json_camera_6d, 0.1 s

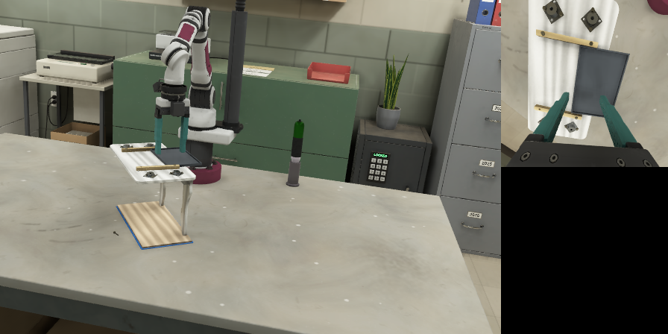R -215 -49 1475, -9 95 30, 85 -8 53, 60. Camera 669, 9 -94 -32
{"arm": {"position": [-0.215, -0.049, 1.475], "rotation": [-0.523, -0.307, 0.795, 0.847, -0.084, 0.525], "gripper": 0.060}}

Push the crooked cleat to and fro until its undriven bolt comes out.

{"arm": {"position": [-0.204, -0.057, 1.501], "rotation": [-0.473, -0.326, 0.819, 0.876, -0.078, 0.475], "gripper": 0.060}}
